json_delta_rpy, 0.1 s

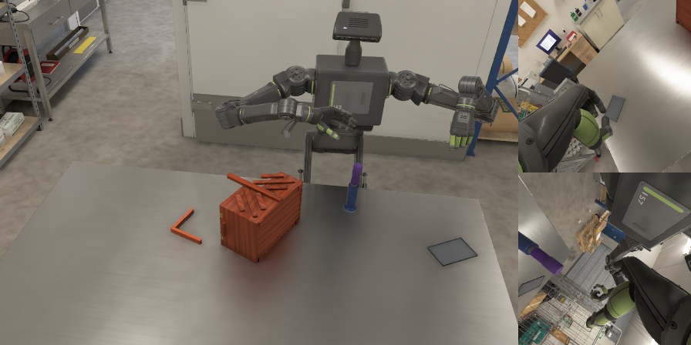R 357 -40 1090, 50 83 -24, -86 48 -16, 96, tips 15 -12 123, 21 106 124, 4 106 126, -13 107 122, -29 104 102. L 411 330 1077, 0 0 -100, -97 26 0, 0, tips 18 -36 106, 19 -58 108, 7 -44 74, -10 -41 66, -21 -39 60. Base. Camera 1958 -255 2090, -80 -4 -60, -7 100 1

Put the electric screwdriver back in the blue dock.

{"right": {"position": {"x": 0.2, "y": -0.1, "z": 6.1}}}
